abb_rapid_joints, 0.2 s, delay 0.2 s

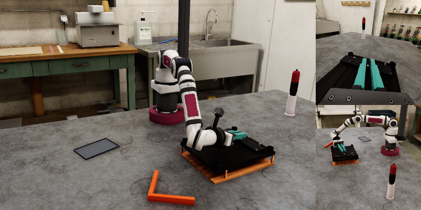R joints 15 80 52 9 130 -7, 438 89 91, -31 92 -25, 95 32 0, 12. Camera 1182 -538 537, -87 36 -34, 38 92 0
MoveAbsJ [14.7,79.8,51.6,9.3,130.4,-7.0], vmax, fine, tool0;
g_MoveTo 12.1;

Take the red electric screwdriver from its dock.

MoveAbsJ [14.6,79.5,51.7,9.1,130.5,-6.7], vmax, fine, tool0;
